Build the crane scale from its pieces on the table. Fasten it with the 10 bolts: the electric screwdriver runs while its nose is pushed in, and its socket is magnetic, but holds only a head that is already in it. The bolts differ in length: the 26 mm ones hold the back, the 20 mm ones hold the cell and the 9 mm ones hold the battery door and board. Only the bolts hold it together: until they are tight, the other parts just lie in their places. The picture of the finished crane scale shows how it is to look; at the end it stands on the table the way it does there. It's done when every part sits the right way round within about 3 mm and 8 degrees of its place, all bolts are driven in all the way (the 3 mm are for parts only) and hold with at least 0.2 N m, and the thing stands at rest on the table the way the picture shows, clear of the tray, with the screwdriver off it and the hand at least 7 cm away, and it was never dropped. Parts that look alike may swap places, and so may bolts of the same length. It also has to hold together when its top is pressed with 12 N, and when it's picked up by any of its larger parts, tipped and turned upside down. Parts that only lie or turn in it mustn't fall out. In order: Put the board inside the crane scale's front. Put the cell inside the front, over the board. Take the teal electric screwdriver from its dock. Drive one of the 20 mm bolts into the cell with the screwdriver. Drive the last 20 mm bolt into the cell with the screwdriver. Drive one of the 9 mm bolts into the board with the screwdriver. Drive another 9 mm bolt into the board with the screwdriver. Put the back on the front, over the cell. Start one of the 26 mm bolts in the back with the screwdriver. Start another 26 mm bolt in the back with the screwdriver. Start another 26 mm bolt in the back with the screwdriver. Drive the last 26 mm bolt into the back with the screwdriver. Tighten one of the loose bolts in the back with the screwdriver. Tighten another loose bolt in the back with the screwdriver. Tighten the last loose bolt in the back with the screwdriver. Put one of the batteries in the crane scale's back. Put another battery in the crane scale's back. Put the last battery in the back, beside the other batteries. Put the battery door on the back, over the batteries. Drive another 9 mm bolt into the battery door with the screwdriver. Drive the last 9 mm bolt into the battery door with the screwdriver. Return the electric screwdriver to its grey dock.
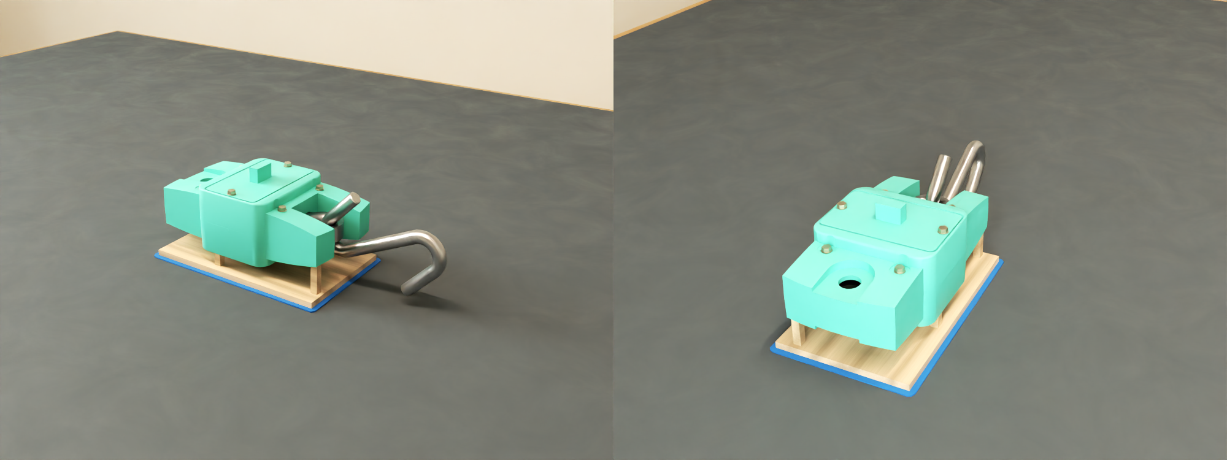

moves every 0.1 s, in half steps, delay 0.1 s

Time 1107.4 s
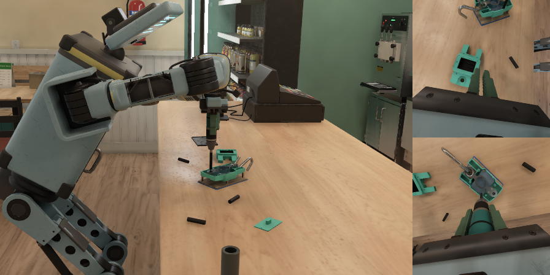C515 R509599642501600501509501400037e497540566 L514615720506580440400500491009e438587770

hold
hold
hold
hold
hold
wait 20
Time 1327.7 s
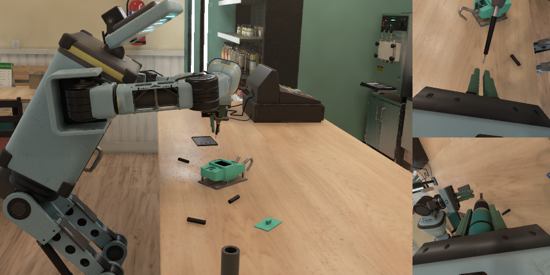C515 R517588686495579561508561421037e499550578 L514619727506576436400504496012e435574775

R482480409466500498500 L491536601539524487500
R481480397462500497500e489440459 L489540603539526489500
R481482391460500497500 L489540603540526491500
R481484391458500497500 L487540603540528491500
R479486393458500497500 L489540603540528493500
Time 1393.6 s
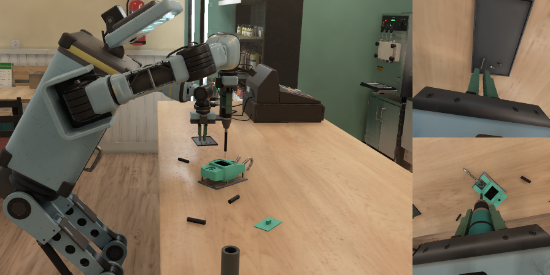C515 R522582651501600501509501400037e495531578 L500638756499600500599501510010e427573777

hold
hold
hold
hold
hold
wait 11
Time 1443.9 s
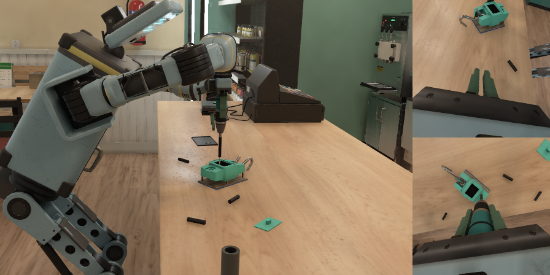C515 R516581629502600500509500400036e493530555 L515615721506570429400500491010e436575774

hold
hold
hold
R500498502
hold
hold
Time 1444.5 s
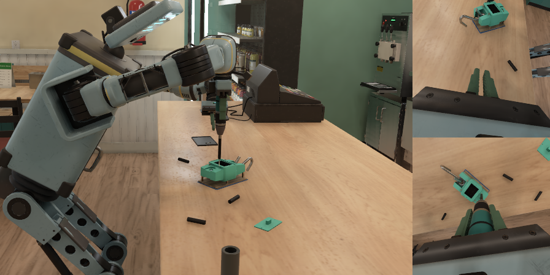C515 R516582629502600500509500400036e493531555 L515615721506570429400500491010e436575774

hold
hold
hold
hold
hold
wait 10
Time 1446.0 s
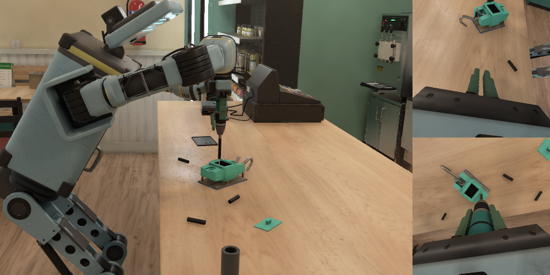C515 R516582629502600500509500400036e493531555 L515615721506570429400500491010e436575774

hold
hold
hold
hold
hold
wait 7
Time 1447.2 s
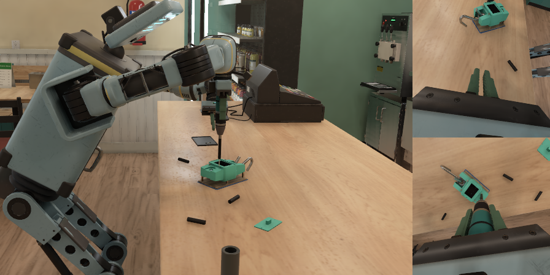C515 R516582629502600500509500400036e493531555 L515615721506570429400500491010e436575774

hold
hold
hold
hold
hold
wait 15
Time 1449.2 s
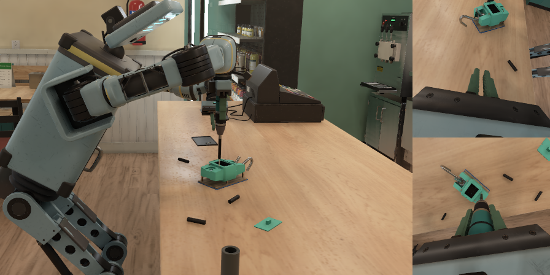C515 R516582629502600500509500400036e493531555 L515615721506570429400500491010e436575774

hold
hold
hold
hold
hold
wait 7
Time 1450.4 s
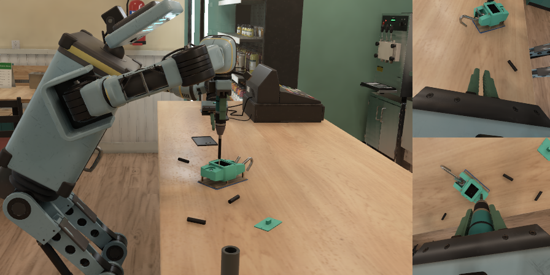C515 R516582629502600500509500400036e493531555 L515615721506570429400500491010e436575774

hold
hold
hold
hold
hold
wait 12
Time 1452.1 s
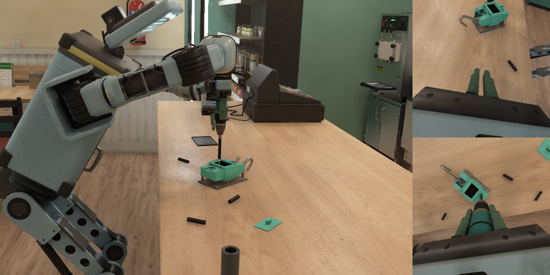C515 R516582629502600500509500400036e493531555 L515615721506570429400500491010e436575774

hold
hold
hold
hold
hold
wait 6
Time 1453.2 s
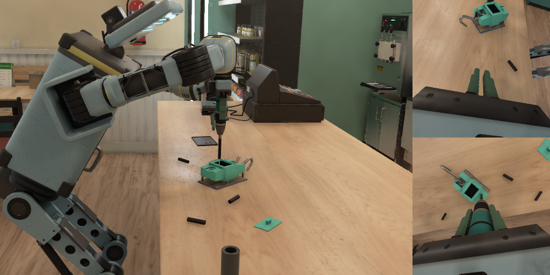C515 R516582629502600500509500400036e493531555 L515615721506570429400500491010e436575774

hold
hold
hold
hold
hold
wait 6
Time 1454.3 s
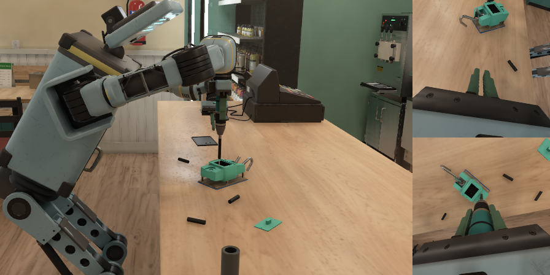C515 R516582629502600500509500400036e493531555 L515615721506570429400500491010e436575774

hold
hold
hold
hold
hold
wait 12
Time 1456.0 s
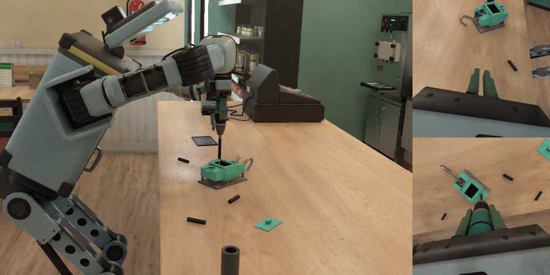C515 R516582629502600500509500400036e493531555 L515615721506570429400500491010e436575774

hold
R500500498
R500504498
R500508498
R500510498
R500508500
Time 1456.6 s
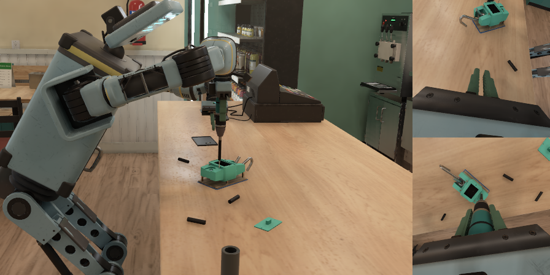C515 R516584629502600500509500400036e493532555 L515615721506570429400500491010e436575774

R500506500
R500504500
R500502500
hold
hold
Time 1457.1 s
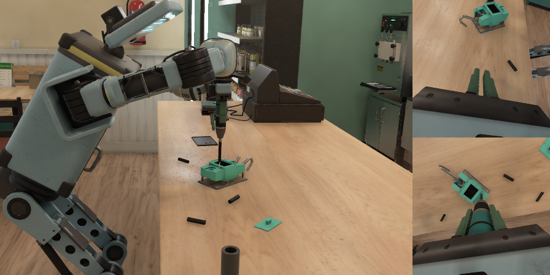C515 R516585629502600500509500400036e494533555 L515615721506570429400500491010e436575774

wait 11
R500502500
R502506500
R502512500
R502516500
R500520500
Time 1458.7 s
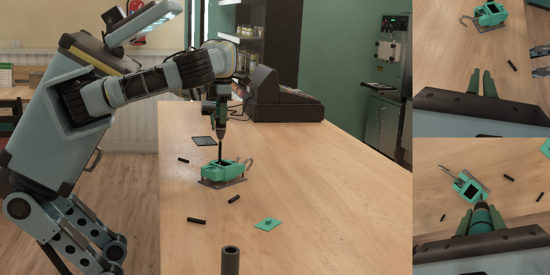C515 R516586629502600500509500400036e494533555 L515615721506570429400500491010e436575774

R500522498
R502508498
R500504498
R498504500498500500500
R498506502e500496504
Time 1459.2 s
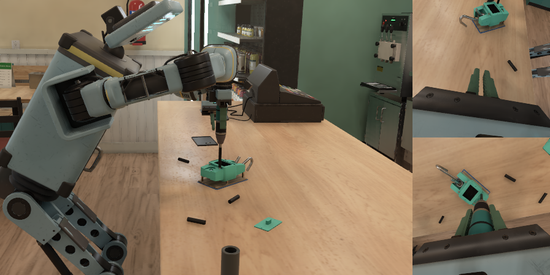C515 R516590629502600501509500400036e494535554 L515615721506570429400500491010e436575774

R500508502
R500506500
L500502500
hold
hold
